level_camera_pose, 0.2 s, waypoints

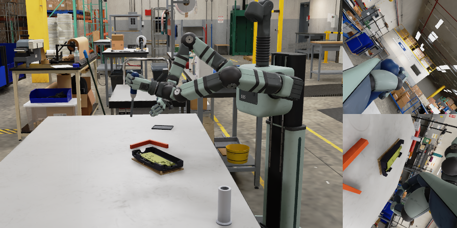R -105 439 1946, -76 58 -28, 33 -3 -94, 0, tips 15 32 90, 16 42 92, 5 38 53, -9 36 47. L -195 215 1788, -72 -37 59, 62 5 79, 0, tips 30 -55 85, 16 -29 64, 4 -27 62, -8 -24 58. Base. Camera 589, 0 22 98, 100 1 0
R474610737424558472533497406000t500500500i500500500m500500500r500500500 L451554697428463559562505579000t500500500i500500500m500500500r500500500 B500500500

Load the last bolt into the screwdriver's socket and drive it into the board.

R471607727419548465539498408000t501510495i502491494m500499502 L450554700428463559562505579000t498492494i501493479m501490484r498486487
